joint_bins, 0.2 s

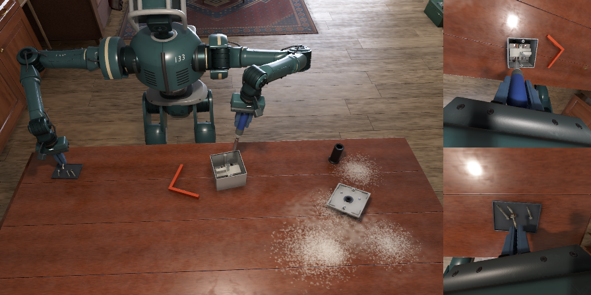R joints 34 95 -55 111 -93 67 6, 331 -463 55, 2 3 -100, 22 -97 -2, 4. L joints 117 72 -95 116 -66 98 47, 365 286 287, 0 -16 -99, -1 -99 16, 29. Torso joints 342. Base. Camera 1176 187 1121, -64 2 -77, 4 100 -1

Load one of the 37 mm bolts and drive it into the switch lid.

131 122 133 142 126 123 125 0 113 115 131 117 138 99 127 0 128 128 128 128
